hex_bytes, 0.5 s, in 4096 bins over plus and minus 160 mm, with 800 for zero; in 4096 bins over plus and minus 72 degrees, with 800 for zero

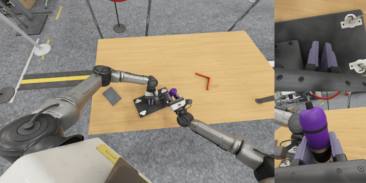R 216 559 205, -38 0 93, 93 -1 38, 36. L 106 709 190, 3 77 -64, -100 0 -4, 11. Base. Head 34 68. Camera 1503, 0 93 37, 100 0 0

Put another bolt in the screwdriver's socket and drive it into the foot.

7A77FF802800800800FEF800800800800800800E29800800800800800
